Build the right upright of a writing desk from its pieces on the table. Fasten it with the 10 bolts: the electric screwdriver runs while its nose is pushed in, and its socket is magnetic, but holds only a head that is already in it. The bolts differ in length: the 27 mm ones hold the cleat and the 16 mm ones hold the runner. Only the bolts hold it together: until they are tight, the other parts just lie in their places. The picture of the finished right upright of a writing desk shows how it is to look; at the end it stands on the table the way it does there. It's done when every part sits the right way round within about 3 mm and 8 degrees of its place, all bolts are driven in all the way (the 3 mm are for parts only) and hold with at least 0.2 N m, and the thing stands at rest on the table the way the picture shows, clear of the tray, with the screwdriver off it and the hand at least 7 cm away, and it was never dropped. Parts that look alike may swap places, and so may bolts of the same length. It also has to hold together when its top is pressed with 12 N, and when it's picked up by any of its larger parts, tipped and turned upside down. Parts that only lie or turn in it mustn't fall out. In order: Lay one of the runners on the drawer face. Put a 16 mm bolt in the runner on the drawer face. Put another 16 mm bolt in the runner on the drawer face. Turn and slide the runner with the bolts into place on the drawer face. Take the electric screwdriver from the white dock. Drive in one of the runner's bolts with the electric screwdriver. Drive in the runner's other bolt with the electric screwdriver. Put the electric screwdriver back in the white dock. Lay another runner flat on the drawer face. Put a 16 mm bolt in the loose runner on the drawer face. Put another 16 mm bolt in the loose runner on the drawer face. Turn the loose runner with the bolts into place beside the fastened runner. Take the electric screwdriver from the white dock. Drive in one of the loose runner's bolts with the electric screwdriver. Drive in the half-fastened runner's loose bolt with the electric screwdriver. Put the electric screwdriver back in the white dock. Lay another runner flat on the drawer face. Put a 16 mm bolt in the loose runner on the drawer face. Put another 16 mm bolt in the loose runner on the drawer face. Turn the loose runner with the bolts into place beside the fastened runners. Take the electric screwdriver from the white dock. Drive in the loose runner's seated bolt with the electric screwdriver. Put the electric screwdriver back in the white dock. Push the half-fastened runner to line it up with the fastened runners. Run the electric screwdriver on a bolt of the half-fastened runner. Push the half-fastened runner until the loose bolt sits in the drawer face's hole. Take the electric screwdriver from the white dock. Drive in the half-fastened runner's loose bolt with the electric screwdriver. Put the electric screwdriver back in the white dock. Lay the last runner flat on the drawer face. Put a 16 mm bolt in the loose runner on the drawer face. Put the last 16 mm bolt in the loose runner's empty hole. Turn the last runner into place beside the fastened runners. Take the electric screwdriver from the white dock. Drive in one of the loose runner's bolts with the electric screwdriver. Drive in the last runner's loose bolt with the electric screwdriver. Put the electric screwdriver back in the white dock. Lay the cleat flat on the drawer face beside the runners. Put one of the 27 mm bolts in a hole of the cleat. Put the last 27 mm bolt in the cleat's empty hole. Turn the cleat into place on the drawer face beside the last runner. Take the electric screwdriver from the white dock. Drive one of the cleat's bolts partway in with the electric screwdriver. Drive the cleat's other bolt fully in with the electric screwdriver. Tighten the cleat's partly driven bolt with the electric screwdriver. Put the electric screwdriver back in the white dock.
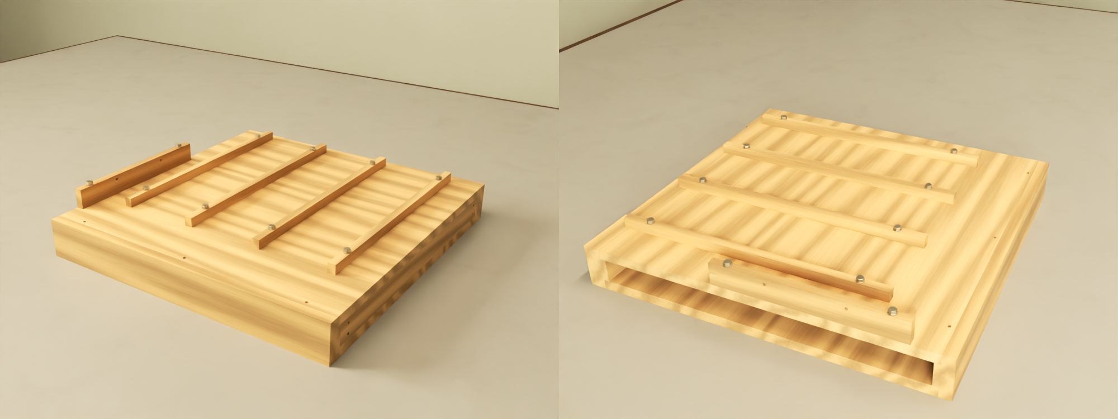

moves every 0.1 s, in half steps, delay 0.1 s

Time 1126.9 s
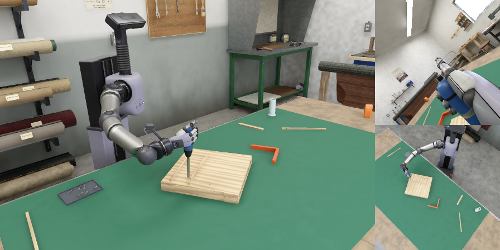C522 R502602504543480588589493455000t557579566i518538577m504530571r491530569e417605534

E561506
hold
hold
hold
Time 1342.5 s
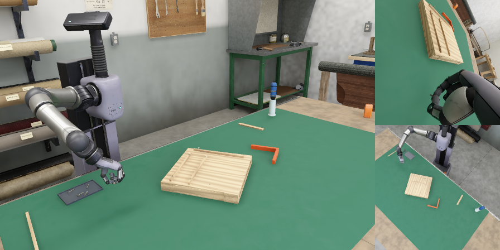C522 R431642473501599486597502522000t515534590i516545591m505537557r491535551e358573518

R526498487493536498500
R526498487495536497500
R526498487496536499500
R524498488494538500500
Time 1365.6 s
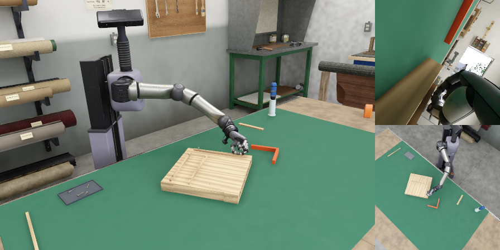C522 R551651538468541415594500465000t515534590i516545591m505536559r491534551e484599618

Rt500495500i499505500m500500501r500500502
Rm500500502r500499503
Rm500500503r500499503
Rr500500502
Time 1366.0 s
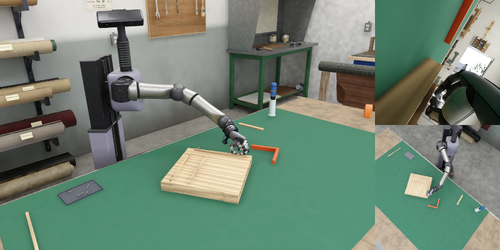C522 R551651538468541415594500465001t515529590i515550591m505536560r492534553e484599618

Rm500500502r500500502
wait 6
R500492506505500497500
R502482515512500495500
R504474516525500490500
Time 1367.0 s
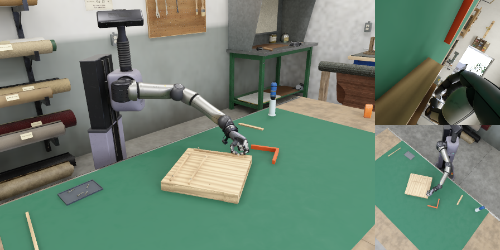C522 R551651538468541415594500465002t515529590i515551591m505536562r492534556e484599618

R502468509537500485500
R497466497546500483500
R494468490546500483500
R496474493539500486500
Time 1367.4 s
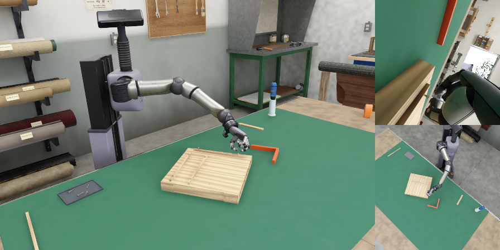C522 R551648540471557423593500464002t515529590i515551591m505536562r492534556e485589618

hold
hold
hold
hold
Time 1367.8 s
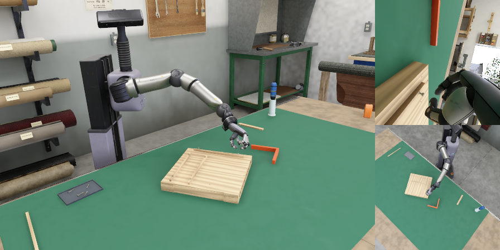C522 R551645539475570434593500464002t515529590i515551591m505536562r492534556e485579613

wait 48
Rt499499500
Rt500497504i499504505m500500503
Rt500488511i500515512m499503517
Rt499474514i501528513m499520535
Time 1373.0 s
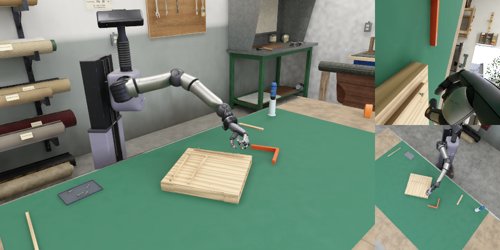C522 R551645539475571434593500464005t515527592i514553595m505536564r492534556e485579613

Rt499468509i503532507m499540537
Rt498473503i505523501m501550525
Rm501532509
Rt499493499i503504499m501519501
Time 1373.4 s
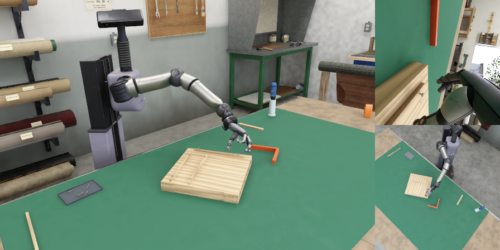C522 R551645539475571434593500464077t513493604i518587605m505578605r492534556e485579613

hold
hold
hold
hold
Re500510508
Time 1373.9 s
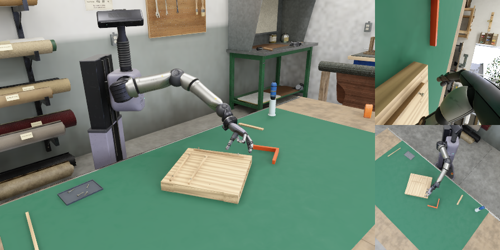C522 R551645539475571434593500464081t513490603i520589604m505590605r492534556e485579613

Re500516515
Re501522519
R498496501e501524519
hold
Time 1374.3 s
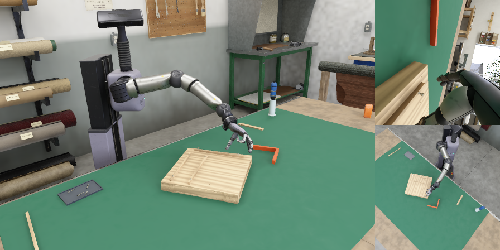C522 R551645539475571434593500464081t513490603i520589604m505590605r492534556e485581615

hold
hold
hold
hold
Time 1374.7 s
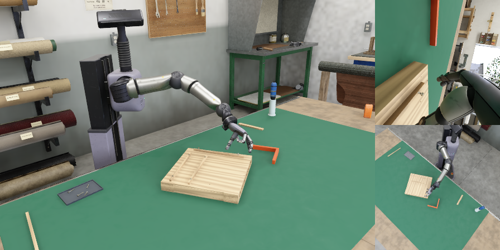C522 R551645539475571434593500464081t513490603i520589604m505590605r492534556e485583616

R499498502
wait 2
Rt500501500i500498501m500499500
R491496502506490502500t500503501i500495502m500498500
R481496503517474507500t500514503i500489502m500491500r500500498
R469494506528456510500t500522504i500486502m500488501
R466492512534446511500t501530502i499484501m500485500r500500497
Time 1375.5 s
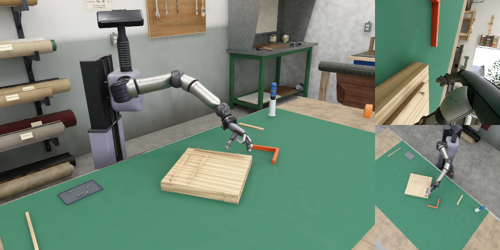C522 R550645539477572435595502469079t513493604i520584606m505587605r492534555e484580615

R466492518539438510500t501519501m500490500
R469490523541434511500t501517497i499491499m500491499r500500498
R471488525543434511500t500508497i500492498m500492499r500500498
R471486525543434509500t499493498i501498499m500495500r500500503
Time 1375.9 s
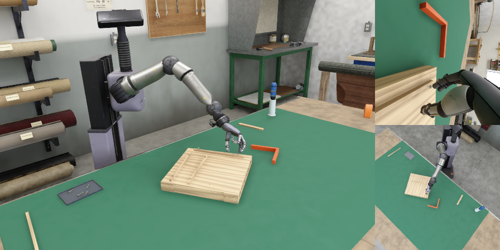C522 R544646540489583445599513499036t514521607i519568607m505572605r492534552e477559595

R471486523543434509500t499484499i501505499m500501500e394504308
R468486518543434509500t499489500i501503500m500500501
R467488514541434511500i501500500m500498500
R466490510541434511500t500501500i500499500m500499500
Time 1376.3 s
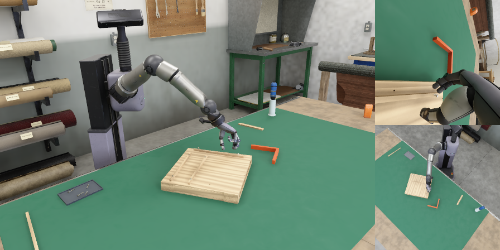C522 R540645544500593463592515536043t513513605i520568605m505568605r492534555e462555565

R465494507541436511500t500505500i500495500m500495500
R464494505542436513500t500502500i500499500m500499500
R463496507542436513500t500509498i500496499m500496499r500500499
R465498507543436511500t501519495i499491498m500491497r500500498
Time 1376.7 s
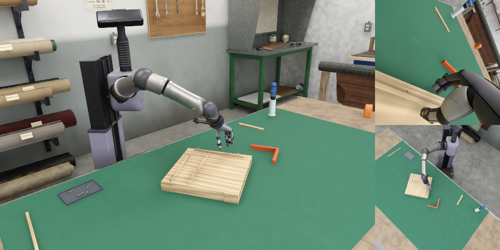C522 R535644547503599485572509569036t513515605i520564605m505564605r492534555e454567550

R469506508537444510500t502521494i499490498m500490497r500500497
R473516507531456508500t502522493i499488498m500489497
R481518507521470506500t502515495i499490498m500491498r500500498
Rt501511496i499491498m500492498r500500498
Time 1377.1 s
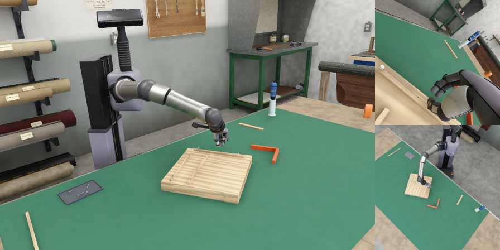C522 R530645548498600505547496588006t514536599i519554603m505555602r492534553e458578549

R495506505t500506499i499493499m500493499r500500498
Rt498481507i501506503m500506504r500500504
hold
hold
